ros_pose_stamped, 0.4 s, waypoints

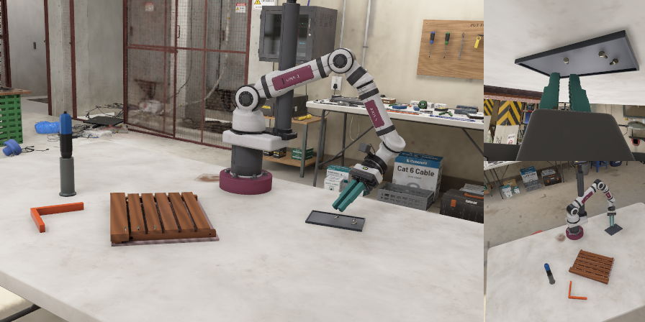R 73 356 37, 71 -29 -64, 39 92 0, 11. Camera 1323 849 468, -81 -53 -24, -56 83 5
pose: {position: {x: 0.0730, y: 0.3557, z: 0.0373}, orientation: {x: 0.178, y: 0.887, z: -0.082, w: 0.417}}
gripper: {position: 0.0109}

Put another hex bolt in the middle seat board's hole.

pose: {position: {x: 0.0726, y: 0.3559, z: 0.0175}, orientation: {x: 0.140, y: 0.895, z: -0.066, w: 0.417}}
